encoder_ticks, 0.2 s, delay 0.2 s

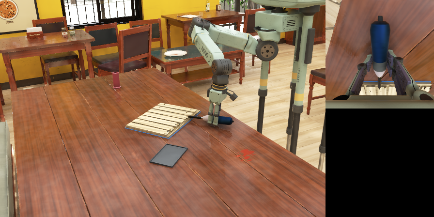R joints 30 110 -101 116 -80 77 -42, 637 176 34, 6 -9 -99, 82 57 0, 37. Torso joints 606. Base. Camera 1398 1373 690, -36 -85 -39, -91 41 -5
2389,3297,903,3367,1132,2923,1574,37,606,0,0,2048

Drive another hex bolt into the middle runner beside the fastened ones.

2393,3297,903,3367,1131,2923,1569,20,606,0,0,2048
